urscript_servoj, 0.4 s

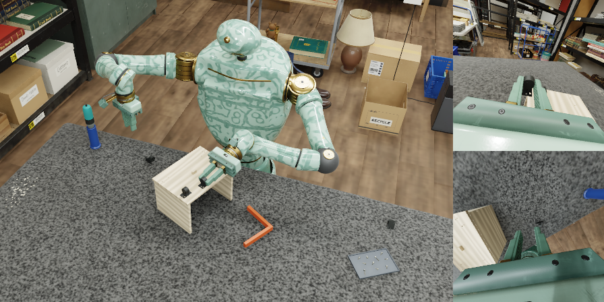R joints 116 65 -79 112 -128 139 20, 452 -320 1035, 0 1 -100, -39 -92 -1, 26. L joints 81 34 -80 125 21 -80 -81, 588 30 1001, 91 -38 -18, -39 -92 0, 22. Torso joints 229. Base. Camera 1590 438 2087, -71 -24 -66, -33 94 2
servoj([2.0193, 1.1322, -1.3770, 1.9616, -2.2404, 2.4173, 0.3512]) # right
rq_move(196) # right
servoj([1.4086, 0.6017, -1.3880, 2.1844, 0.3659, -1.3877, -1.4162]) # left
rq_move(205) # left
set_torso([0.229])
set_base([0.000, 0.000, 0.0000])

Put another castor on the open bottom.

servoj([2.0167, 1.1322, -1.3773, 1.9592, -2.2411, 2.4132, 0.3504]) # right
servoj([1.4082, 0.5996, -1.3890, 2.1800, 0.3649, -1.3852, -1.4165]) # left
rq_move(255) # left
set_base([-0.089, 0.006, -0.0010])
